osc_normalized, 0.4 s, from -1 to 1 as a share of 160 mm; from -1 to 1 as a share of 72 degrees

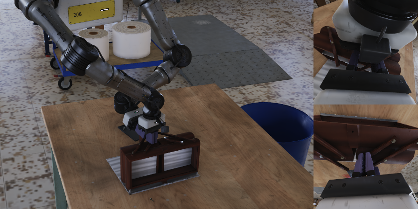R 467 36 179, 1 1 -100, 7 -100 -1, 5. L 443 34 200, 93 7 -35, 8 -100 0, 32. Base. Camera 1778 -906 1174, -71 52 -46, 58 81 2

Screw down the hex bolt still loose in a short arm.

[0.000, 0.006, 0.000, -0.001, -0.001, -0.166, 1.00, 0.006, 0.036, 0.007, -0.002, 0.004, -0.162, 1.00, 0.000, 0.000, 0.000]
